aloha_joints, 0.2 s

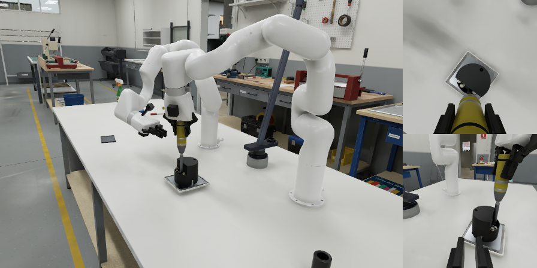R joints -28 23 17 124 52 94 31, 417 -191 928, -37 91 -21, 93 38 1, 14. L joints 23 6 11 108 14 72 66, 427 19 1003, -22 -15 -96, -59 80 1, 37. Camera 909 894 1305, -52 -80 -30, -84 54 3
[0.407, 0.099, 0.189, 1.885, 0.246, 1.260, 1.147, 0.41, -0.483, 0.393, 0.299, 2.159, 0.901, 1.636, 0.546, 0.16]

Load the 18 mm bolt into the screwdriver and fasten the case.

[0.405, 0.098, 0.188, 1.882, 0.247, 1.265, 1.145, 0.00, -0.483, 0.393, 0.299, 2.159, 0.901, 1.636, 0.546, 0.16]
